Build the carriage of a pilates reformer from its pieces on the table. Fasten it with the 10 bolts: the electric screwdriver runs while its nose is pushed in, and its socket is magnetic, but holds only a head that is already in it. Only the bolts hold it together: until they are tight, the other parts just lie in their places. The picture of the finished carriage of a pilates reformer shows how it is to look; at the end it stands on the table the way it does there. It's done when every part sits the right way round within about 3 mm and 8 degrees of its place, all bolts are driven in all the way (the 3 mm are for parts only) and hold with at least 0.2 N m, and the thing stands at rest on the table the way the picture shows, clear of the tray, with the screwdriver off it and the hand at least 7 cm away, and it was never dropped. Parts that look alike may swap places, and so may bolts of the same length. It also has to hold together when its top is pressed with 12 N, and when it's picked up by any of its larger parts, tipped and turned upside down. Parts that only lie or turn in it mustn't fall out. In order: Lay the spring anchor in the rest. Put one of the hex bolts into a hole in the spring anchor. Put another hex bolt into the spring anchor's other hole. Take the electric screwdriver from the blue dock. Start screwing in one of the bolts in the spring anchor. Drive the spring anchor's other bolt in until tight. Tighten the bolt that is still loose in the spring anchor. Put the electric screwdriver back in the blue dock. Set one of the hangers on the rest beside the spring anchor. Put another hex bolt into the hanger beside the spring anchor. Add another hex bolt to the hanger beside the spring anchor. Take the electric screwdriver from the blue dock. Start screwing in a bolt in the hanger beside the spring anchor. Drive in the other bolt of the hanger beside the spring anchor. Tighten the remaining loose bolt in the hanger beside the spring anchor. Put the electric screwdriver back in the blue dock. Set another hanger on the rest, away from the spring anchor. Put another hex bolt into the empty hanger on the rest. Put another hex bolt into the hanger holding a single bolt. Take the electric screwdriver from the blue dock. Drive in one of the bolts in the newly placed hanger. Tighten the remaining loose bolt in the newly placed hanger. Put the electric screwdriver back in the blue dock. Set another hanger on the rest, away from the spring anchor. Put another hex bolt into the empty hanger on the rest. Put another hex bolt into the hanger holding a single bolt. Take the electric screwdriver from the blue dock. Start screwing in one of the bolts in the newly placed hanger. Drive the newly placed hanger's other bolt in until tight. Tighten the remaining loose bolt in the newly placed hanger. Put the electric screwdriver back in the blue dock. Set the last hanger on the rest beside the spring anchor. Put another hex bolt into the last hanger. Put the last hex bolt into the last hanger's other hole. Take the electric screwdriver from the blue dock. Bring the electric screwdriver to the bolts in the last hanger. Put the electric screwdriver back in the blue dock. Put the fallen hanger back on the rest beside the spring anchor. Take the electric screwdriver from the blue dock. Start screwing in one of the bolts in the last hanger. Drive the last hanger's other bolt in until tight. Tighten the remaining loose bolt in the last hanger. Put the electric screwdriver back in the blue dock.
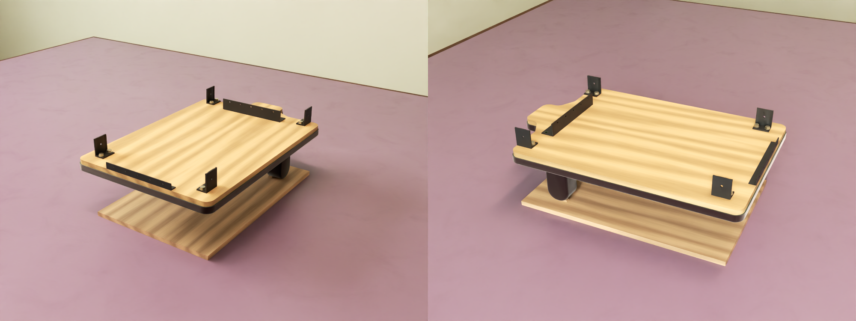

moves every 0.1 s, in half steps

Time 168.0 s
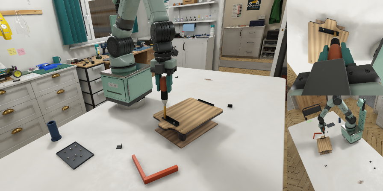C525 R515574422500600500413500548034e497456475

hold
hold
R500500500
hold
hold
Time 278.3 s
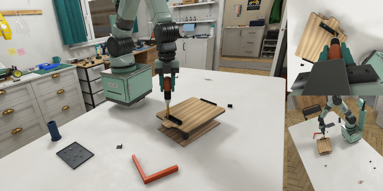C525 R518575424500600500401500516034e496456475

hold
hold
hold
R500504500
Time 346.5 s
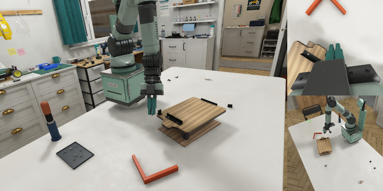C525 R500598416491590458402500522006e497466458

R579496576
R577502580
R571510577
R564520568
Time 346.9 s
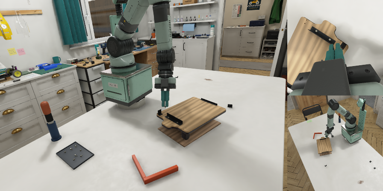C525 R516599432491590458402500522006e510466470

R551526555
R531530535
R514526517
R495492493500500500500
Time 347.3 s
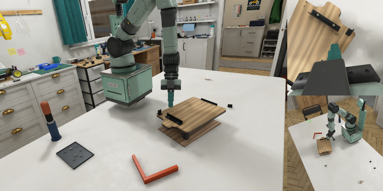C525 R523604440491591459402500522000e518471472

hold
hold
hold
R500500500
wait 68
R500500500500500500524
hold
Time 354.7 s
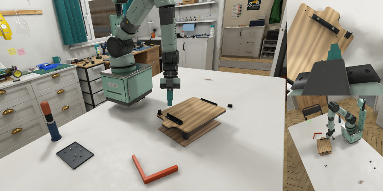C525 R522602438491590458402500522000e516469473

hold
hold
hold
hold
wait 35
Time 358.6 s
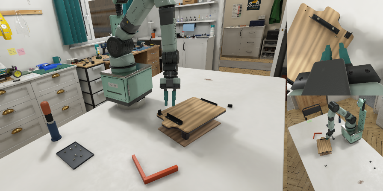C525 R522602438491590458402500522024e516469473

R500500498504504498500
R500502496510512497500
R499502494516520496500
R497502492521526494500
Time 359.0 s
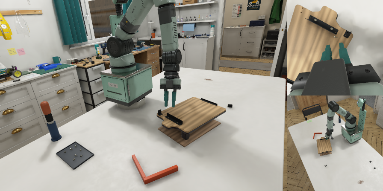C525 R522602438489593465405500530024e515468472

R497504490523528492500
R497504488523530490495
R495506487523530488500
R495506489523528486500
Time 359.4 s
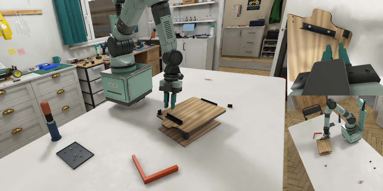C525 R521603435492599485414500552019e504468459

R495508489521526486500
R497508490519524488500
R497512492515520489500
R497514494509516493500
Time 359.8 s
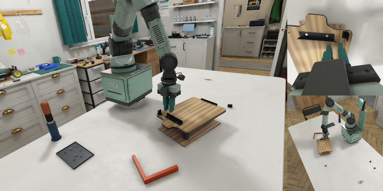C525 R520605433498600498423500564019e491472447

R498510496504508496500
R500504498502504498500
hold
hold
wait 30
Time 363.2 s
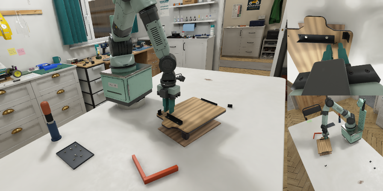C525 R520606433500600500426500567019e489473445

R500506502500494500500
R498512502500488500500
R498514502500490500500
R500512502
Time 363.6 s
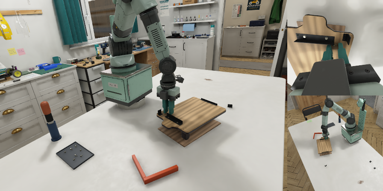C525 R520608433500600500422500563019e490474444

R500508502
R500506500
hold
R500502500
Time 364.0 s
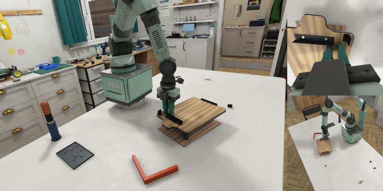C525 R520609433500600500422500563019e491475444

R500502500
R500502500500498500497
hold
R500500500500500500497
